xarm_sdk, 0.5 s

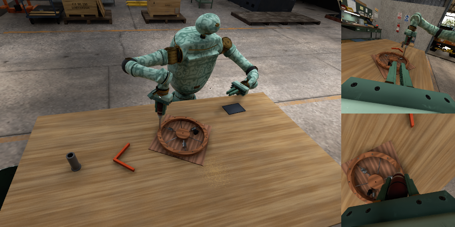R 441 -491 945, 5 -9 -99, -85 -52 0, 35. L 498 -21 962, 7 -99 -9, -100 -7 0, 10. Base. Camera 1127 -873 1631, -62 41 -66, 50 86 6
right.set_servo_cartesian([441.0, -491.5, 945.1, 179.8, -6.0, -58.4])
right.set_gripper_position(267)
left.set_servo_cartesian([497.5, -21.2, 961.8, 178.4, -85.0, -84.6])
left.set_gripper_position(78)
base.move(0.0, 0.0, 0.0)

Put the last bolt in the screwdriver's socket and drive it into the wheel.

right.set_servo_cartesian([440.9, -490.7, 948.6, 179.8, -6.3, -58.3])
right.set_gripper_position(191)
left.set_servo_cartesian([497.1, -20.7, 961.9, 179.4, -85.1, -85.6])
base.move(-0.1, 0.0, 0.0)
